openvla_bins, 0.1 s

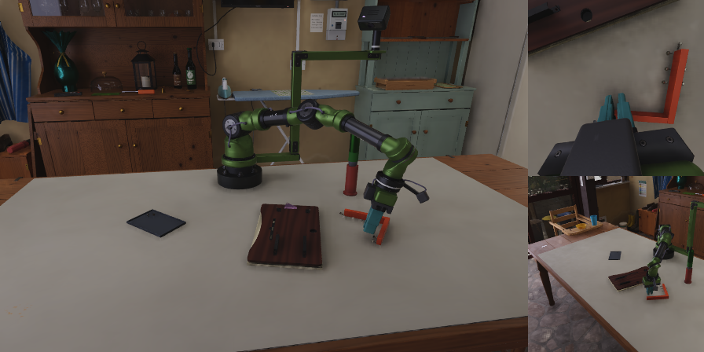R 284 136 953, -23 89 40, 23 -35 91, 10. Camera 507, 0 -93 -36

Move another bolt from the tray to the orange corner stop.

117 126 121 129 118 123 28
